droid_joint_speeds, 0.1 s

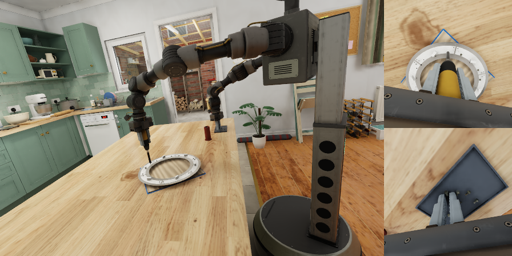R joints 74 -2 -113 47 -64 5 -32, 576 -82 16, -5 0 -100, -9 -100 1, 8. L joints 89 38 -127 40 -64 28 -83, 600 559 147, -1 0 -100, 0 -100 0, 30. Torso joints 797. Base. Camera -186 1061 440, 65 -71 -28, -76 -63 -15

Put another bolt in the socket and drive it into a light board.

[-0.01, -0.04, -0.02, -0.07, 0.00, 0.02, -0.01, 0.90, -0.01, 0.03, 0.04, 0.06, 0.01, -0.05, 0.03, 0.99, 0.000, 0.000, 0.000, 0.00]
